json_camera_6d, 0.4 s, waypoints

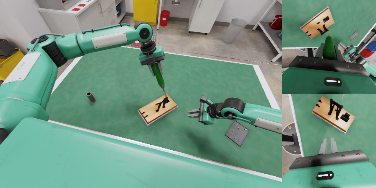R 276 113 648, -46 25 85, 31 -86 42, 12. L 86 -110 602, 38 69 62, 91 -15 -39, 33. Base. Camera 768, 0 -57 -82
{"right": {"position": [0.276, 0.113, 0.648], "rotation": [-0.836, -0.451, -0.312, 0.306, -0.855, 0.418], "gripper": 0.012}, "left": {"position": [0.086, -0.110, 0.602], "rotation": [0.178, -0.709, 0.682, 0.908, -0.149, -0.392], "gripper": 0.033}, "base": [0.000, 0.000, 0.000]}

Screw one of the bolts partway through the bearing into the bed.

{"right": {"position": [0.375, 0.151, 0.660], "rotation": [-0.950, -0.138, -0.280, 0.035, -0.938, 0.344], "gripper": 0.012}, "left": {"position": [0.151, -0.089, 0.653], "rotation": [-0.070, -0.809, 0.584, 0.996, -0.088, -0.004], "gripper": 0.023}, "base": [0.000, 0.000, 0.000]}
